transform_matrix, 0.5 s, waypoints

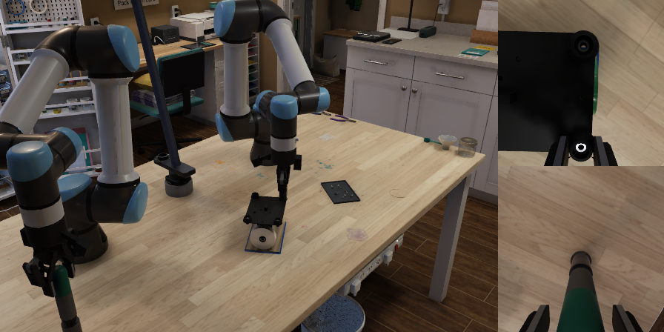R 409 -626 211, 0 0 -100, 42 -91 0, 56. L 429 75 129, 0 0 -100, -57 82 0, 22. Camera 1244 -912 855, -62 64 -45, 72 69 -2
right matrix: 0.906 0.424 -0.002 0.409 0.424 -0.906 0.000 -0.626 -0.002 -0.001 -1.000 0.211; gripper: 0.056
left matrix: -0.818 -0.575 0.003 0.429 -0.575 0.818 0.002 0.075 -0.004 0.000 -1.000 0.129; gripper: 0.022

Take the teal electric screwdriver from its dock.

right matrix: 0.905 0.424 -0.002 0.409 0.424 -0.905 -0.001 -0.626 -0.003 0.000 -1.000 0.211; gripper: 0.025
left matrix: -0.818 -0.575 0.003 0.428 -0.575 0.818 0.003 0.075 -0.004 0.001 -1.000 0.129; gripper: 0.000
